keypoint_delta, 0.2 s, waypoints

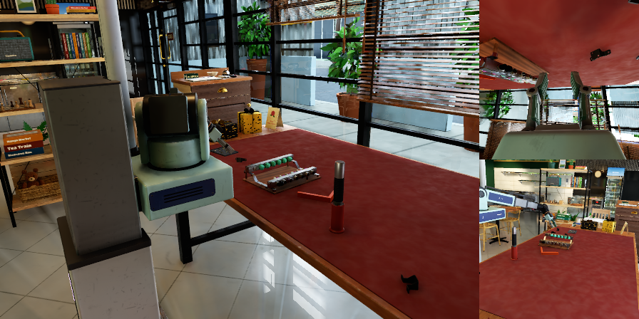R -70 484 1654, 63 75 18, -30 2 95, 42. Base. Camera 593, -1 31 95, 100 4 0

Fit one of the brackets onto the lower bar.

R433522540507491481519490493
